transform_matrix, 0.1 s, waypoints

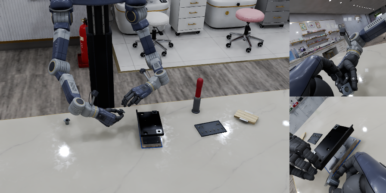R 556 39 97, -61 69 -39, 79 53 -29, 7, tips 16 31 124, 17 61 125, 7 45 62, -10 42 56, -21 42 51. L 540 80 143, 15 -63 -76, -59 56 -58, 39, tips 15 -20 124, 23 -74 126, 6 -74 126, -10 -40 66, -21 -39 59. Base. Camera 1909 -132 1149, -80 18 -57, 20 98 2
right matrix: -0.006 0.793 -0.609 0.556 0.488 0.534 0.690 0.039 0.873 -0.294 -0.390 0.097; gripper: 0.007; thumb: 0.016 0.031 0.124; index: 0.017 0.061 0.125; middle: 0.007 0.045 0.062; ring: -0.010 0.042 0.056; little: -0.021 0.042 0.051
left matrix: -0.792 -0.593 0.145 0.540 -0.536 0.563 -0.629 0.080 0.291 -0.576 -0.763 0.143; gripper: 0.039; thumb: 0.015 -0.020 0.124; index: 0.023 -0.074 0.126; middle: 0.006 -0.074 0.126; ring: -0.010 -0.040 0.066; little: -0.021 -0.039 0.059
base: 0.000 0.000 0.000

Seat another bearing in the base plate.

right matrix: -0.006 0.792 -0.610 0.555 0.493 0.533 0.687 0.039 0.870 -0.296 -0.394 0.097; gripper: 0.000; thumb: 0.018 0.048 0.118; index: 0.019 0.044 0.119; middle: 0.007 0.045 0.063; little: -0.021 0.041 0.052
left matrix: -0.792 -0.593 0.145 0.542 -0.536 0.563 -0.629 0.075 0.291 -0.576 -0.764 0.137; thumb: 0.015 -0.020 0.125; index: 0.024 -0.074 0.126
